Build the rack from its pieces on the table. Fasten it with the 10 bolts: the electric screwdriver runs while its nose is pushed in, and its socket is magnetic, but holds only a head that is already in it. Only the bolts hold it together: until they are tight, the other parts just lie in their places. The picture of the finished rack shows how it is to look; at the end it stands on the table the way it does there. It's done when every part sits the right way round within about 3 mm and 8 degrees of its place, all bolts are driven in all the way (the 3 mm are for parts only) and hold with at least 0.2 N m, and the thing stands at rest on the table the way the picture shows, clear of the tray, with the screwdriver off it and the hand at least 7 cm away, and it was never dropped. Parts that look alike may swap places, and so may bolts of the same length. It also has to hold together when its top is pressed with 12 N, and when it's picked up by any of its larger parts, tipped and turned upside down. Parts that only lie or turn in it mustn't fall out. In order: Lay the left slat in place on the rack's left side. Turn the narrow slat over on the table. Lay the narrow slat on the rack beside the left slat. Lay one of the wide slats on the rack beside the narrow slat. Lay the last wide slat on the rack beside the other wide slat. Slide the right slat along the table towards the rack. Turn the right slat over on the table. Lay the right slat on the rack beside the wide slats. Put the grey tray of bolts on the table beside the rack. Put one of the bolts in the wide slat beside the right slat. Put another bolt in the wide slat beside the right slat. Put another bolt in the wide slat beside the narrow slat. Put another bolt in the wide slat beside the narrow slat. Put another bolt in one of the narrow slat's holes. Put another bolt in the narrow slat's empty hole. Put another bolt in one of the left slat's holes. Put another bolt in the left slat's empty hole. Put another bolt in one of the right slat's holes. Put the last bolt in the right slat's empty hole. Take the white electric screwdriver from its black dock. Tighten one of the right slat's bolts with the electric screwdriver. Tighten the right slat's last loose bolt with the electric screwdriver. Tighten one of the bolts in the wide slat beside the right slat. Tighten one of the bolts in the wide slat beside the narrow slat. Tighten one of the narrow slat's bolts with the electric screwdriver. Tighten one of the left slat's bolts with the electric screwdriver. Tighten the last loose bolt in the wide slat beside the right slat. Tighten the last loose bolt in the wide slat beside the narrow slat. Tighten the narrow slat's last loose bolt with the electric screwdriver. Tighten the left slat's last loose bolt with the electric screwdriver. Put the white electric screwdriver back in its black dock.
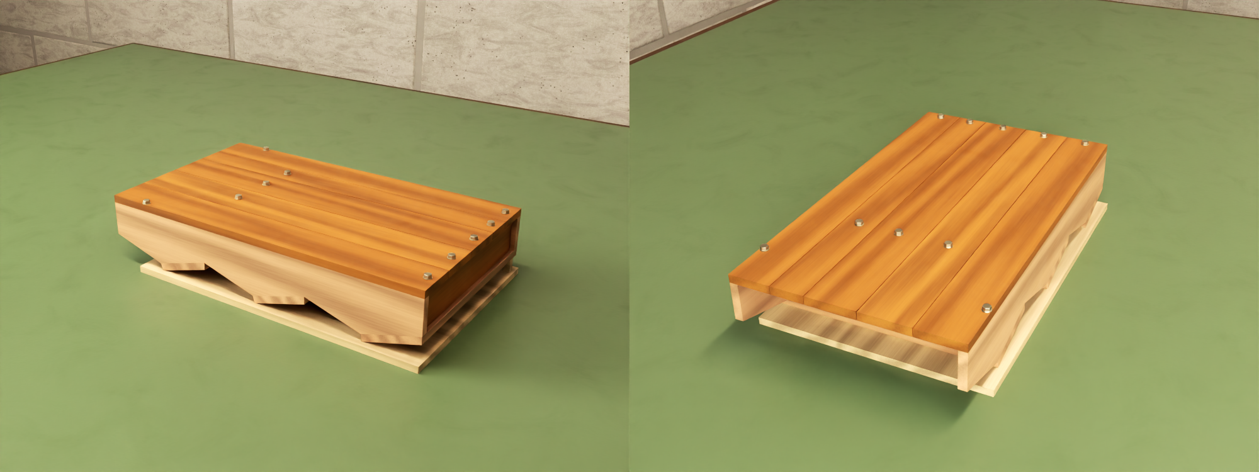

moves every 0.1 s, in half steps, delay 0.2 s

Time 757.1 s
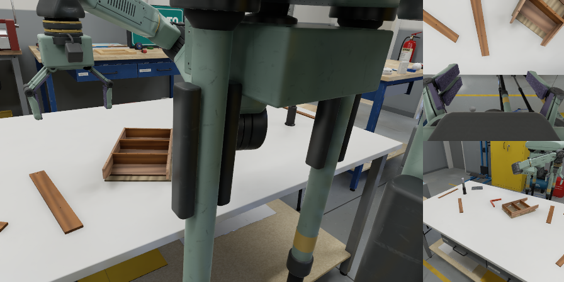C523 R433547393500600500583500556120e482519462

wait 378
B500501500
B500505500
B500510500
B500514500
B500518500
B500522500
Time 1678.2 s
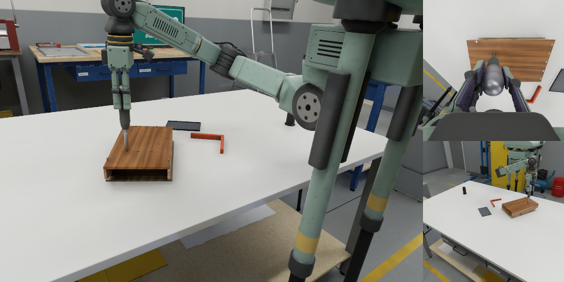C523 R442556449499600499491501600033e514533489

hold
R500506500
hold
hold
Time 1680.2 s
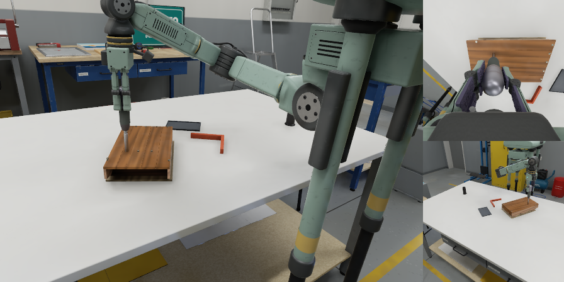C523 R442557449499600499491501600033e514533489

hold
hold
R500508500
hold
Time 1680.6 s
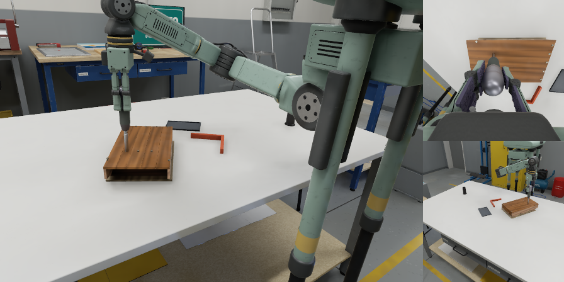C523 R442557449499600499491501600033e514533489

hold
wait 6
Re492522497
hold
hold
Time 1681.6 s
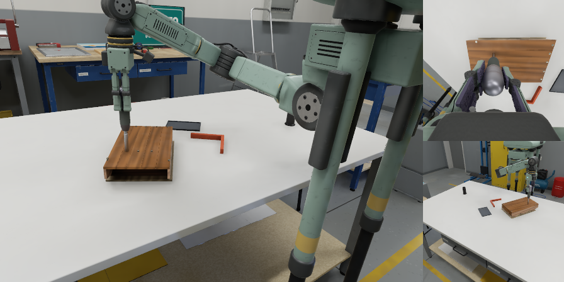C523 R442557449499600499491501600033e514535489

hold
hold
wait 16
R498504496502500500500
R501502488508500501500e498480496
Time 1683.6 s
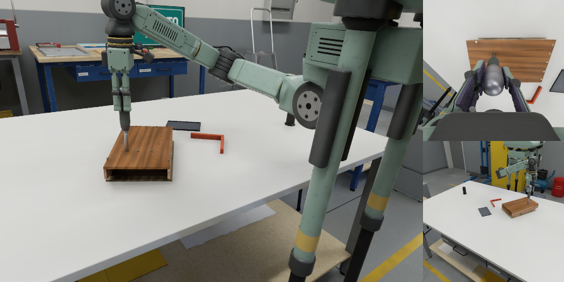C523 R442557449499600499491500600033e513536489

R502502474518500502500e495458492
R503504460528500502500e490440481
R504506452534500503500e483430470
R504510450534500503500e477430462
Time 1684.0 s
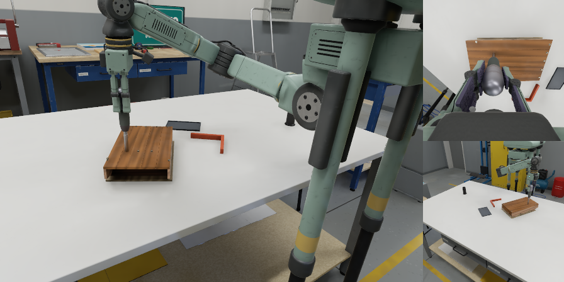C523 R442557443498599516491484598033e512528487

R504512454532500503500e476430456
R502516458530500503500e476436450
R501510468524500502500e482448456
R502498482510500501500e494464475
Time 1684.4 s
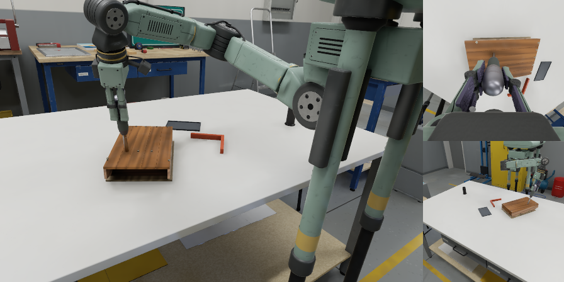C523 R443559434496593538492462592033e507513477

R499486494
R496476500496500500500
R488474501488500499500
R480478502478500498500e507504511
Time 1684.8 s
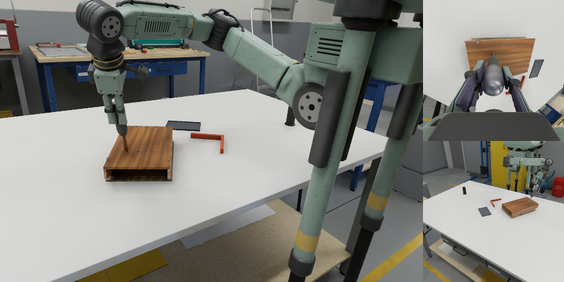C523 R443558432496591541492459591033e506508474

R474482504470500497500
R470484503468500497500
R466486503468500499500
R465490505468500499500
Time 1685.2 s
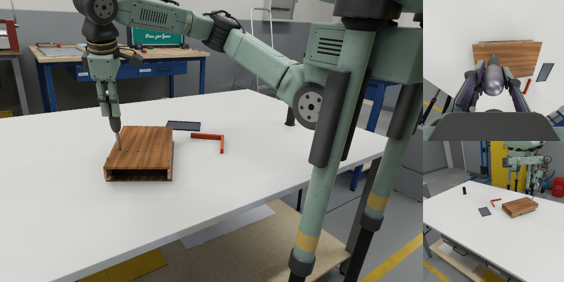C523 R438554433498598522492478597033e507511476

R471496506472500498500
R478502502478500498500
R488504499486500499500
hold
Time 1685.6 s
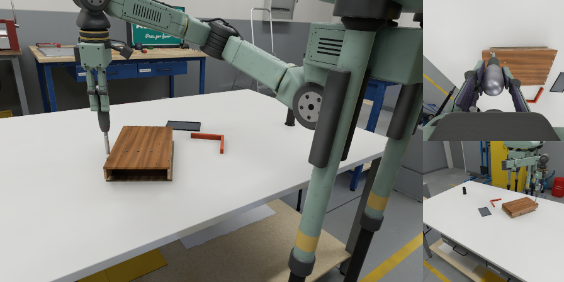C523 R431553433500600501491499600033e506517478

R500500500
hold
hold
hold
hold
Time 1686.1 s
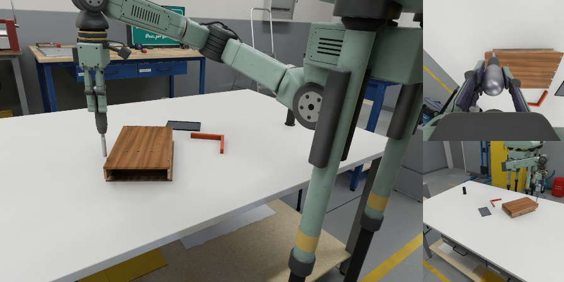C523 R431554433500600499492501600033e506518478

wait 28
R504500502
R508502503498500502500
R510502503
R510502503
R506504501
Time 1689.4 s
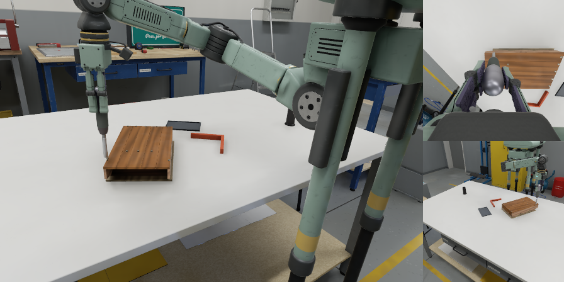C523 R432554434499600498492502600033e507519480

R502504500
R500504500
R498506500
hold
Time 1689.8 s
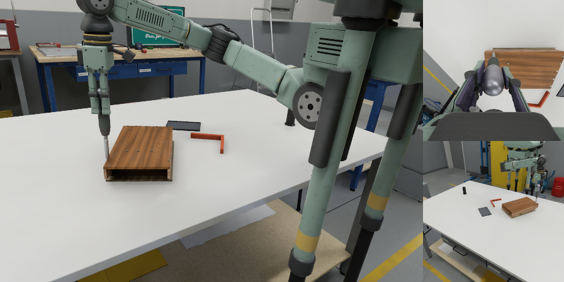C523 R433555434499600498492502600033e507519480

hold
hold
hold
R500502500
R500500500
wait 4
Re463604489
hold
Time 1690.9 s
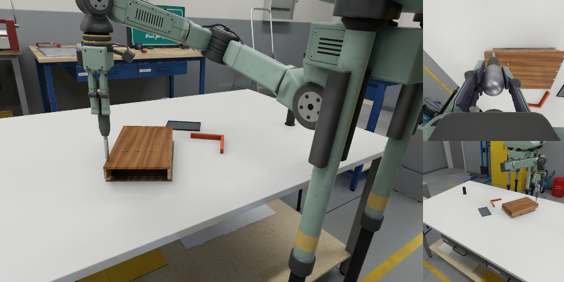C523 R433555434499600498492502600033e507519480

hold
hold
hold
hold
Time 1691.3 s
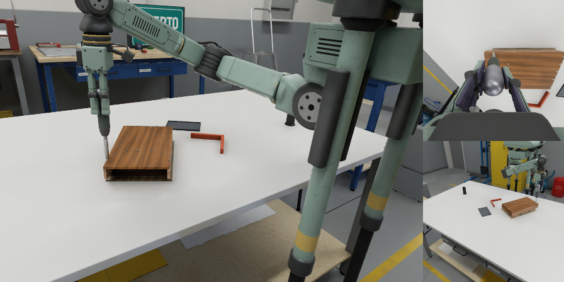C523 R433555434499600498492502600033e502532479

hold
R500500500
hold
hold
hold
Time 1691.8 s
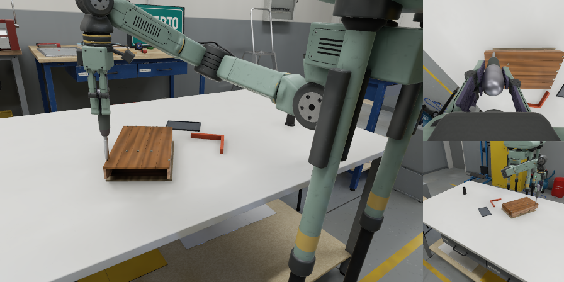C523 R433555434499600498492502600033e502532479

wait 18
R500502500
R500506500
R500508500
R500508500
hold
hold
hold
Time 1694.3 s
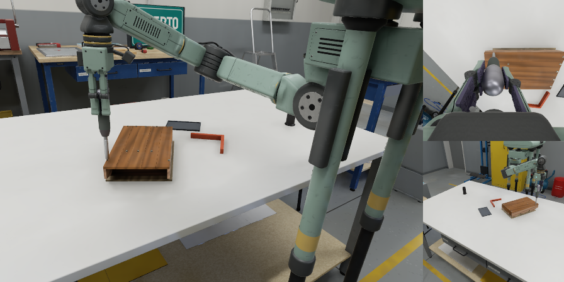C523 R433556434499600498491501600033e503533479

R500508500
hold
hold
hold
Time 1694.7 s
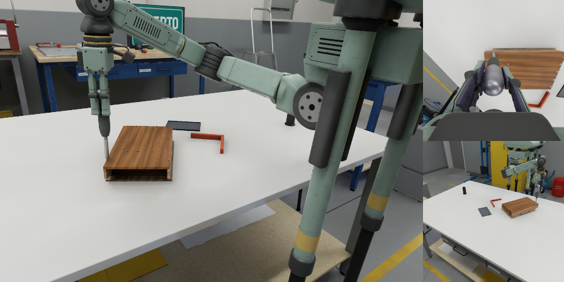C523 R433556434499600499491501600033e503533479

hold
hold
hold
hold
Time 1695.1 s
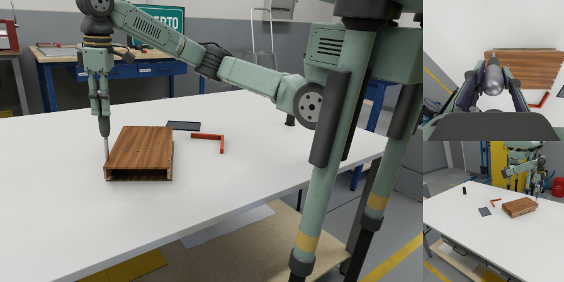C523 R433556434499600499491501600033e503533479

R500508500
hold
hold
hold
